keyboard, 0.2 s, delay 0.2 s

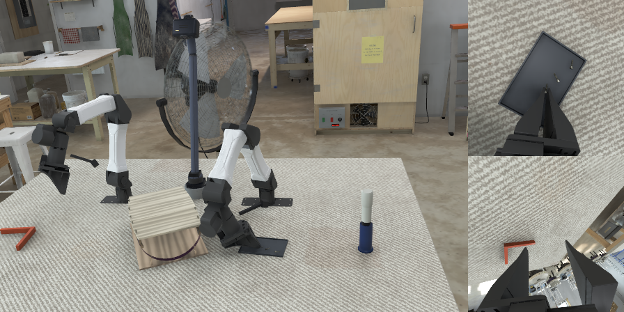R -654 666 1452, -22 85 -47, 43 -35 -83, 69. L 11 835 1291, 40 91 3, 7 0 -100, 6. Camera 852, -3 37 93, 100 8 0

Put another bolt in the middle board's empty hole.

L> r2 w1 x3
